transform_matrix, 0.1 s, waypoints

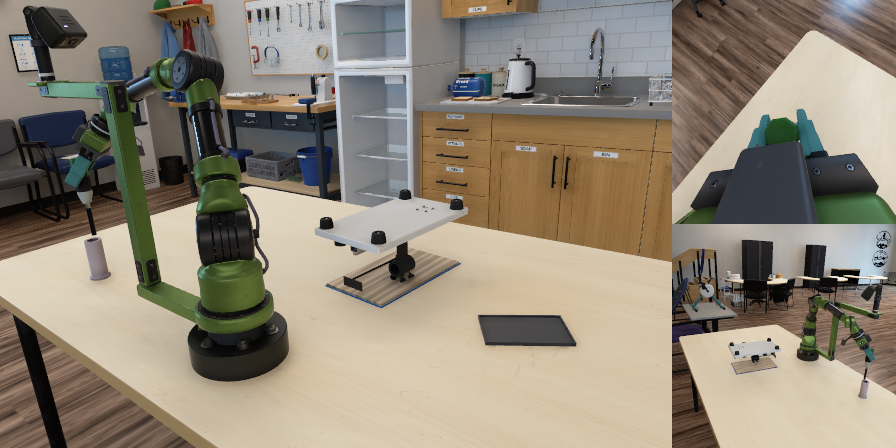R 16 555 1009, -46 41 -79, 67 74 0, 36. Camera -481 -666 1258, 71 63 -32, 65 -76 -6
matrix: -0.586 0.668 -0.458 0.016 0.526 0.744 0.412 0.555 0.617 0.001 -0.787 1.009; gripper: 0.036

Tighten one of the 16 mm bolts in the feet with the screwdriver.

matrix: -0.592 0.661 -0.462 0.056 0.518 0.751 0.410 0.512 0.618 0.004 -0.787 1.036; gripper: 0.026
